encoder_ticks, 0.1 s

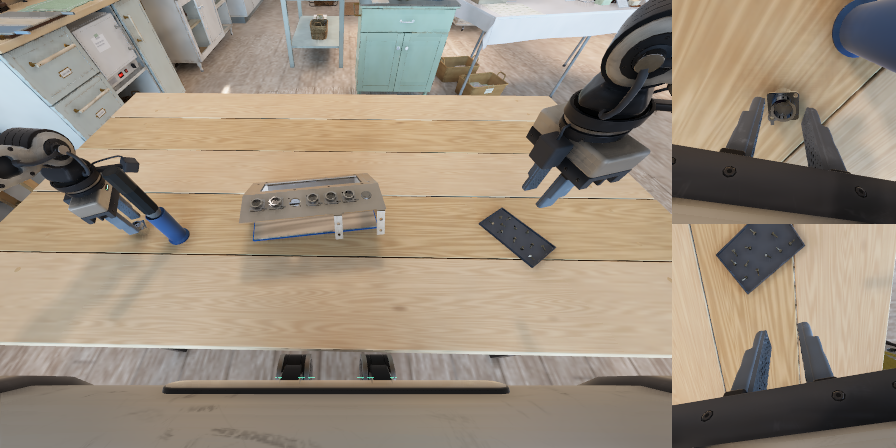R joints 92 71 -84 121 -95 104 -49, 370 -334 213, 3 -21 -98, -99 -13 0, 28. L joints 62 71 -77 77 -96 75 -61, 430 490 44, 0 0 -100, -92 -40 0, 38. Torso joints 387. Base. Head 0 55. Camera 112 0 489, 57 0 -82, 0 -100 0
3090,2857,1089,3425,965,3231,1490,28,2754,2859,1167,2926,959,2898,1355,38,387,0,0,2048,2048,2674

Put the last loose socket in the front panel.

3090,2858,1089,3425,965,3231,1490,28,2746,2854,1165,2918,958,2886,1352,38,387,0,0,2048,2048,2674
